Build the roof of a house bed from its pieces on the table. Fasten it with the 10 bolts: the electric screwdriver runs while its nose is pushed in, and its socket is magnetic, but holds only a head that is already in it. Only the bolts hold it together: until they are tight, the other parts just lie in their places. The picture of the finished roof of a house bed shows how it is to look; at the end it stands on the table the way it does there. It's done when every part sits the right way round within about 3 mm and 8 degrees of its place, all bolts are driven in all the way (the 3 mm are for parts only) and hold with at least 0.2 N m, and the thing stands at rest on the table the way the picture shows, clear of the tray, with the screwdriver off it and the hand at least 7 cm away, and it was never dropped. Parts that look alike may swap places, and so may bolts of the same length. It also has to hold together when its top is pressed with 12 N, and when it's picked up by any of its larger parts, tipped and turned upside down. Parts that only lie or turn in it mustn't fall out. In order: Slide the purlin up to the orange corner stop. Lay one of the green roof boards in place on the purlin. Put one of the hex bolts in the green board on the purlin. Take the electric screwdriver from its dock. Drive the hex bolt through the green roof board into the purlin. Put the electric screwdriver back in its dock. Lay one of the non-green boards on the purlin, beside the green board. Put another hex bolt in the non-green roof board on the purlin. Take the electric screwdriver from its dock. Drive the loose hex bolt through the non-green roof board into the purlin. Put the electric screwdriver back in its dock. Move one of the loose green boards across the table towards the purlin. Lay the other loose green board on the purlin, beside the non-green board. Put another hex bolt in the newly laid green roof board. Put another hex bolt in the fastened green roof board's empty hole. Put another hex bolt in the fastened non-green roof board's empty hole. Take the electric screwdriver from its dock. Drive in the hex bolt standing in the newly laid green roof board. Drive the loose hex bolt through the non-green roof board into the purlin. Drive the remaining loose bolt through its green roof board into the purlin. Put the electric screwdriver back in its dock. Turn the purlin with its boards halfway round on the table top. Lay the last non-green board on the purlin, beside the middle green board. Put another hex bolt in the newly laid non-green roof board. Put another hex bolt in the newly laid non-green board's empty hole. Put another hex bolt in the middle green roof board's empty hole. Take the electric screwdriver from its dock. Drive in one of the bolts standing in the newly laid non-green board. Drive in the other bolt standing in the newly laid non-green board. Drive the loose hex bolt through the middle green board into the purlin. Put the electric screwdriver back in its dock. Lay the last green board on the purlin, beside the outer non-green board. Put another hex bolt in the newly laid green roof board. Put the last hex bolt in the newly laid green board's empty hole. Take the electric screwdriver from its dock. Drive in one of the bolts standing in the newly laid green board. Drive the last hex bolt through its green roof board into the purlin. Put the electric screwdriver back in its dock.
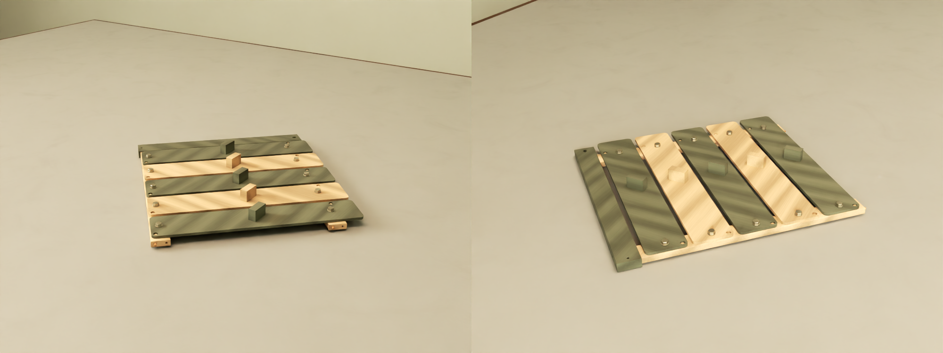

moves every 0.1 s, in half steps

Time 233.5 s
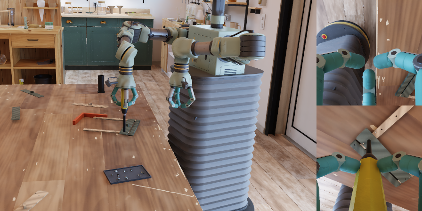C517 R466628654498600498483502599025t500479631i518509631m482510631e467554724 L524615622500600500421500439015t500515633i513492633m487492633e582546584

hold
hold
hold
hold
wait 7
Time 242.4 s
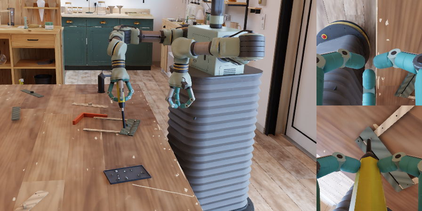C517 R462623663511595469485532593025t500479632i518510632m483510632e455560752 L524616622500600500421500439015t500515633i513492633m487492633e582546584

R519444462534500516500i487491490
R521442461534500516500
R519448467532500515500m513493491
R516460474526500511500
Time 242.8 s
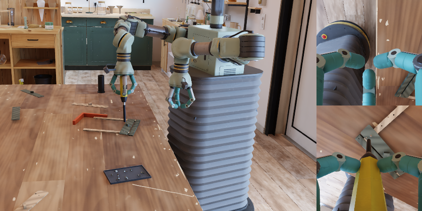C517 R465614656501600491483509598025t500479632i518509632m483510632e464546732 L524616622500600500421500439015t500515633i513492633m487492633e582546584

R509476486518500508500
R504494494
R501502502
R500504504
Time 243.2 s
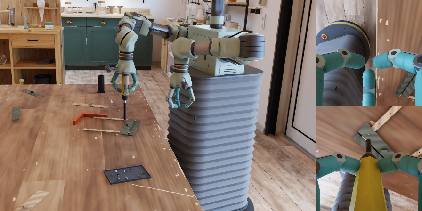C517 R466612654498600499483500599025t500479632i518509632m483510632e469543725 L524616622500600500421500439015t500515633i513492633m487492633e582546584

R501502504
hold
hold
hold
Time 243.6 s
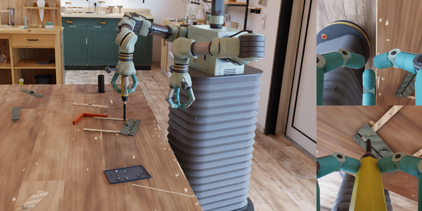C517 R466613654498600499483500599025t500479632i518509632m483510632e469543725 L524616622500600500421500439015t500515633i513492633m487492633e582546584

hold
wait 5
Ri487490490
hold
hold
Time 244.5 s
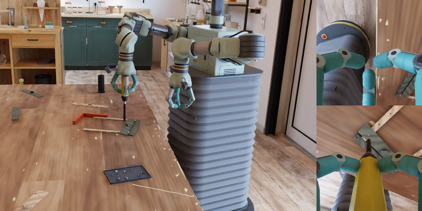C517 R466613654498600499483500599025t500479632i518509632m483510632e469543725 L524616622500600500421500439015t500515633i513492633m487492633e582546584

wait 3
R502494506
R498494516500506500500
R494492533500514500500
R485490560498528501500
